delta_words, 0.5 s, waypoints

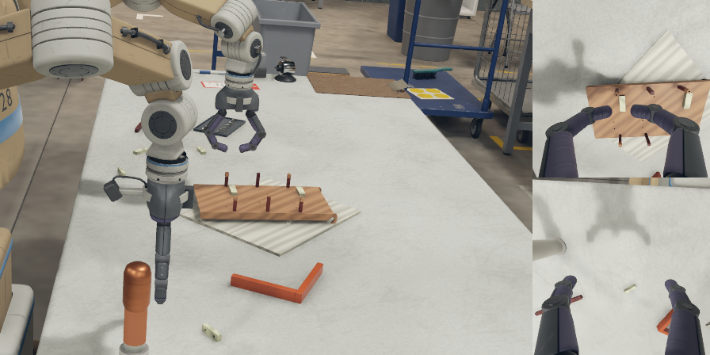R -100 608 1161, 0 100 0, -11 0 99, 126, tips 0 -74 146, 0 74 147. L -12 632 1770, 0 100 0, 99 0 16, 23, tips 0 20 130, 0 -20 131. Base. Camera 739, 3 36 93, 100 -9 0

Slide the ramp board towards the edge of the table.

R right 0 tipaway 0t500500500i500500500 L left 10 down 68 near 4 tipaway 0 open 1t500500501i500500500
